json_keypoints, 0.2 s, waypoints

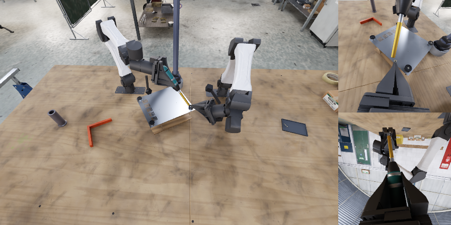R 282 8 263, 20 97 -13, -95 16 -27, 33. L 322 102 165, -25 -83 -50, -93 35 -12, 0. Camera 806 51 719, -62 -8 -78, -8 100 -4
{"right": {"points": [257.8, -108.6, 278.1, 307.2, 3.6, 269.6, 256.9, 12.1, 255.4]}, "left": {"points": [351.4, 201.0, 225.7, 312.6, 105.2, 163.9, 331.2, 98.2, 166.3]}}

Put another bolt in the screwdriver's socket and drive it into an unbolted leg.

{"right": {"points": [257.5, -109.2, 276.2, 302.6, 3.6, 265.1, 261.7, 10.6, 253.9]}, "left": {"points": [350.8, 199.8, 227.2, 311.5, 103.3, 166.9, 330.1, 96.3, 169.3]}}
